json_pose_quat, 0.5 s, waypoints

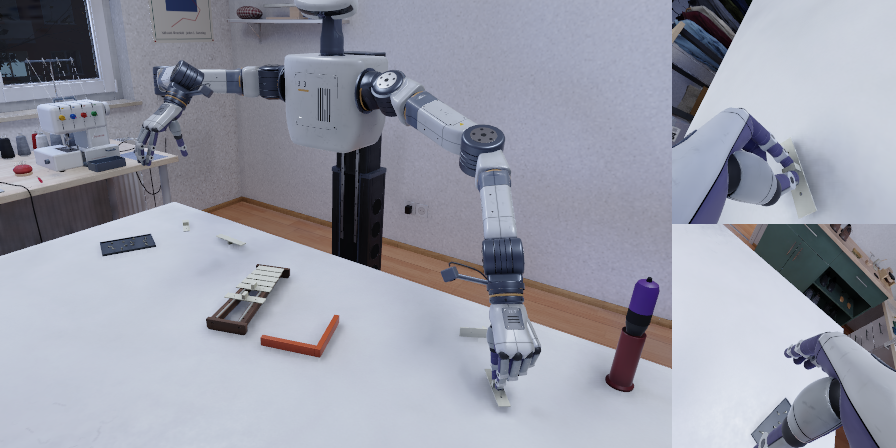R 521 -200 293, 0 0 -100, 100 0 0, 96, tips 15 -12 123, 21 106 124, 4 106 125, -13 107 122, -28 104 102. L 526 735 31, 0 0 -100, -80 -60 0, 0, tips 15 -38 124, 16 -56 126, 7 -44 65, -10 -42 58, -22 -41 52. Base. Camera 1266 907 617, -75 -54 -38, -59 81 1
{"right": {"position": [0.521, -0.200, 0.293], "rotation": [0.001, 0.708, 0.707, 0.000], "gripper": 0.096, "thumb": [0.015, -0.012, 0.123], "index": [0.021, 0.106, 0.124], "middle": [0.004, 0.106, 0.125], "ring": [-0.013, 0.107, 0.122], "little": [-0.028, 0.104, 0.102]}, "left": {"position": [0.526, 0.735, 0.031], "rotation": [0.001, -0.895, 0.446, -0.002], "gripper": 0.000, "thumb": [0.015, -0.038, 0.124], "index": [0.016, -0.056, 0.126], "middle": [0.007, -0.044, 0.065], "ring": [-0.010, -0.042, 0.058], "little": [-0.022, -0.041, 0.052]}, "base": [0.000, 0.000, 0.000]}

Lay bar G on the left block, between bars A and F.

{"right": {"position": [0.520, -0.200, 0.293], "rotation": [0.000, 0.708, 0.706, 0.000]}, "left": {"position": [0.540, 0.587, 0.094], "rotation": [0.006, -0.754, 0.657, -0.005], "thumb": [0.015, -0.045, 0.122], "index": [0.017, -0.048, 0.124], "ring": [-0.010, -0.042, 0.057], "little": [-0.021, -0.041, 0.052]}}
